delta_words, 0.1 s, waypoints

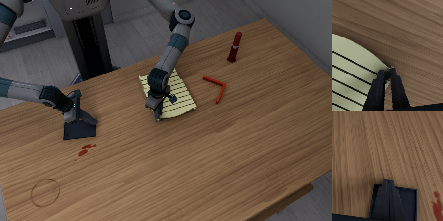R -322 1110 695, 50 86 7, 14 0 -99, 0. L -17 1086 725, 0 100 0, -53 0 -85, 12. Base. Camera 1133, 2 82 57, 100 -2 0

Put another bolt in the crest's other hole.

R down 2 tipaway 0 open 5 L left 1 up 10 away 1 tipaway 0 B500499500
